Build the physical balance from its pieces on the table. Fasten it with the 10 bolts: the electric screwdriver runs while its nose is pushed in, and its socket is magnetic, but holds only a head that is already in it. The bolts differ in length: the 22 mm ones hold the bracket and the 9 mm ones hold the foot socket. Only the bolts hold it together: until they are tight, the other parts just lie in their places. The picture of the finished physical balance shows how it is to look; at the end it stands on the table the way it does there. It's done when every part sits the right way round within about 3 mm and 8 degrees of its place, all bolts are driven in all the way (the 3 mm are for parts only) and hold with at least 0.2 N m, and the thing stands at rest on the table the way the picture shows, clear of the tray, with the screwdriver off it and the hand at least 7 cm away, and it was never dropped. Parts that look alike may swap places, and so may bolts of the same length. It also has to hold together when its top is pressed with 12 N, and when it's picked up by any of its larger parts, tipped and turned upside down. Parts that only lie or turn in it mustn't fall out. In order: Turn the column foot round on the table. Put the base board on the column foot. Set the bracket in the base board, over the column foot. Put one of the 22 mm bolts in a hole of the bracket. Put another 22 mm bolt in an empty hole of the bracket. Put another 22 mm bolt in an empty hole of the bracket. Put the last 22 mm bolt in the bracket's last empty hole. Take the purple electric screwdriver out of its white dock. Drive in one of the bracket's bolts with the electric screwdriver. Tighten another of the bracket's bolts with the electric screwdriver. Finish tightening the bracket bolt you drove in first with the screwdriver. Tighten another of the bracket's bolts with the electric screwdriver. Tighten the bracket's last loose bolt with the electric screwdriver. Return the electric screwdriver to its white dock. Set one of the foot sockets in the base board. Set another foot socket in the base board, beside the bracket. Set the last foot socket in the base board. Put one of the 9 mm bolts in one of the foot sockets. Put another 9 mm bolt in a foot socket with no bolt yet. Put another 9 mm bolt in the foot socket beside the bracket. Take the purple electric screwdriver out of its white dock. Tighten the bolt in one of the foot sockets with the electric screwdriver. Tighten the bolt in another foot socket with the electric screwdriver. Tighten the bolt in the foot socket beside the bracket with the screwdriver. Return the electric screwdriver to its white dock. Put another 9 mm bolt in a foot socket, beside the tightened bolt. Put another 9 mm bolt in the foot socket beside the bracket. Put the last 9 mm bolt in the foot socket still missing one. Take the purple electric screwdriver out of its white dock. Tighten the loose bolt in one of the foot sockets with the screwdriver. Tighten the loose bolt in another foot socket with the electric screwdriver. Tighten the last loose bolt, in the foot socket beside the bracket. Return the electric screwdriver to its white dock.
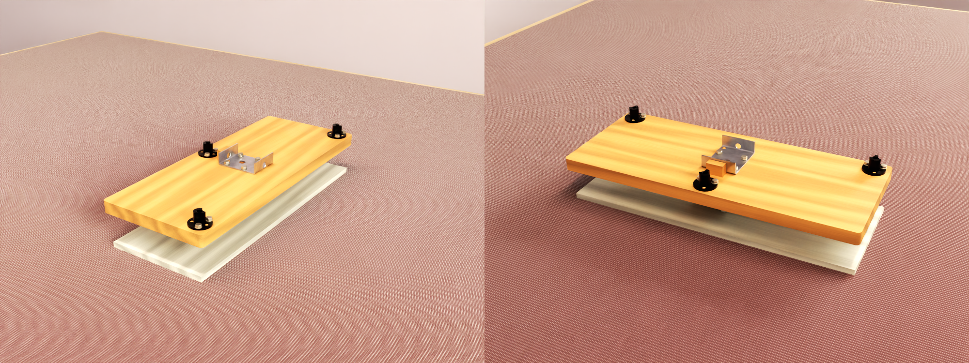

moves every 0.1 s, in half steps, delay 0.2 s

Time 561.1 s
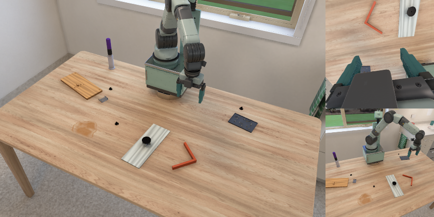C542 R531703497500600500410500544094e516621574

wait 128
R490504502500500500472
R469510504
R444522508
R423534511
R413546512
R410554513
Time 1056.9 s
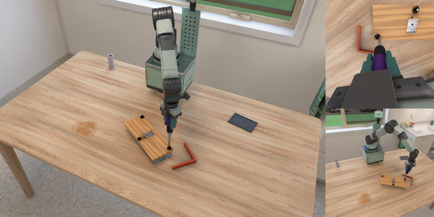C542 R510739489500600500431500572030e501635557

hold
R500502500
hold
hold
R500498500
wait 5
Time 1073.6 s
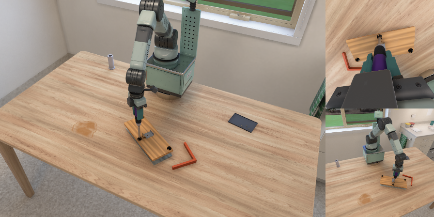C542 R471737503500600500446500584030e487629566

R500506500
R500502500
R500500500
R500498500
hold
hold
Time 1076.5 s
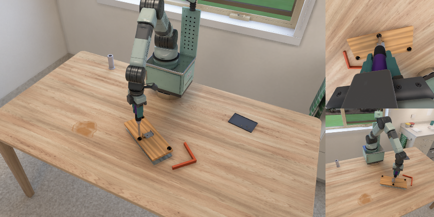C542 R471733504500600500446500584030e488627568

R499514504
R499516501
R500512500
R500508500
hold
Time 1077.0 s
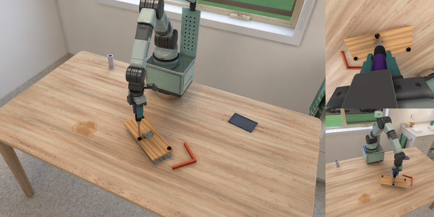C542 R471736505500600500446500584030e487627568

hold
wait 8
R501498499
hold
R501500499
R500504500
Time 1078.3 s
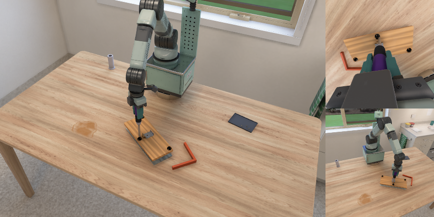C542 R471737505500600500446500584030e487628567

R500506500
R500508500
hold
hold
hold
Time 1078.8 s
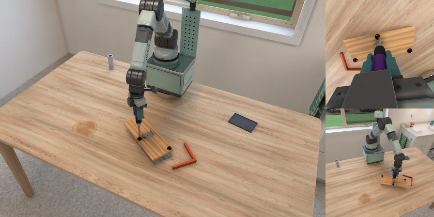C542 R471739505500600500446500584030e487628567

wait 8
R500498500
hold
R500496500
R499496499
hold
hold
R500500500
R500502500
R500502500
hold
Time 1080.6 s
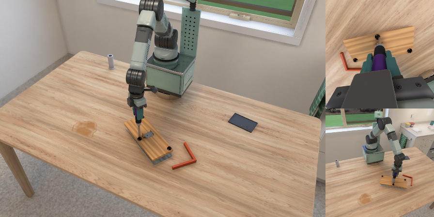C542 R471739505500600500446500584030e487629567

R500500500
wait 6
R500504500
R500508500
R500512500
hold
R500510500
R500510500
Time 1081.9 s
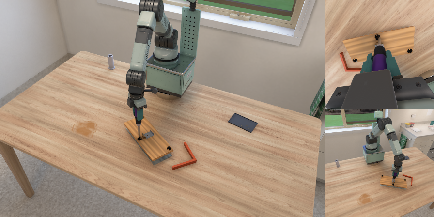C542 R471740505500600500446500584030e487629566

R500510500
hold
hold
hold
hold
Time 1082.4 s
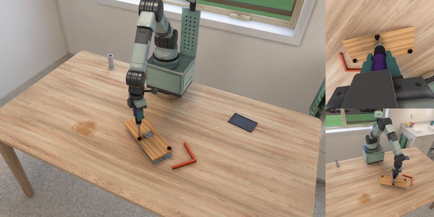C542 R471740505500600500446500584030e487629566

R500510500
hold
hold
hold
hold
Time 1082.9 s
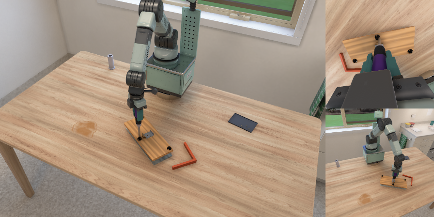C542 R471740505500600500446500584030e487629566

hold
hold
hold
R500510500
hold
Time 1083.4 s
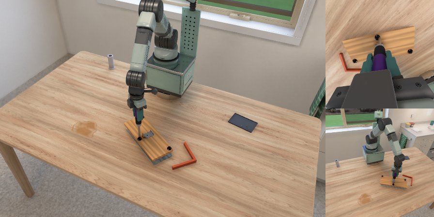C542 R471740505500600500446500584030e487629566

hold
hold
hold
hold
hold
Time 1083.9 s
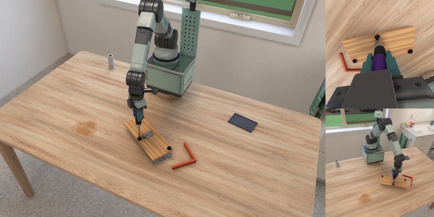C542 R471741505500600500446500584030e487630565

R500510500
hold
hold
hold
hold
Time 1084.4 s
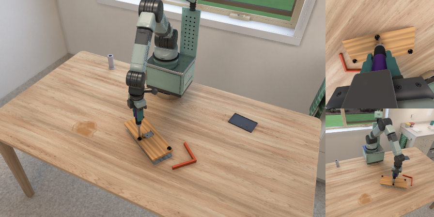C542 R471741505500600500446500584030e487630565

hold
hold
hold
R500510500
hold
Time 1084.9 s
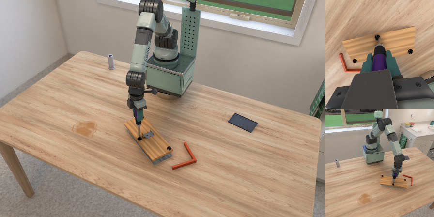C542 R471741505500600500446500584030e487630565

hold
hold
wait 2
Re526504489
hold
hold
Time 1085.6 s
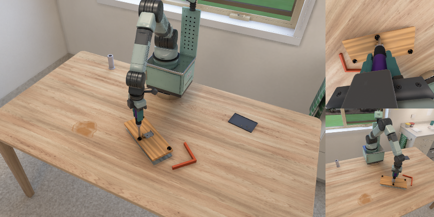C542 R471741505500600500446500584030e487630565

hold
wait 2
R500506500
R500504500
R496500504497500497500
R490500508493500493500
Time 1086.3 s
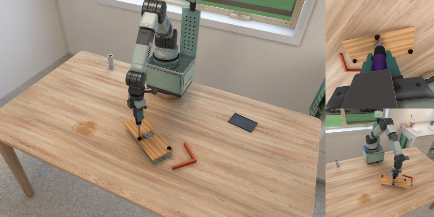C542 R471741505500600500446500584030e490630564

R482502511491502486500
R475504515488502481500
R471506520485500475500
R468508520483500474500
R468512520483500474500
